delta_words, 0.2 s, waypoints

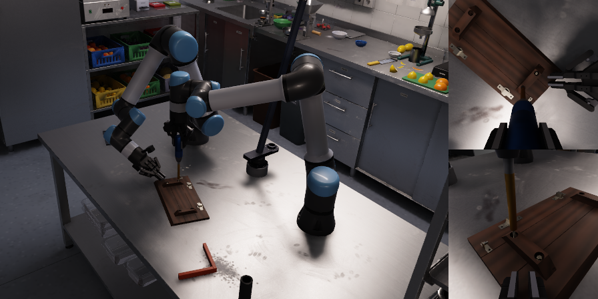R -225 1094 1657, 79 53 -32, -37 0 -93, 10. L -139 912 1637, 0 100 0, -88 0 47, 32. Camera 1892, 3 50 87, 100 -5 0

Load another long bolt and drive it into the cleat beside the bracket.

R right 0 L down 1 close 10
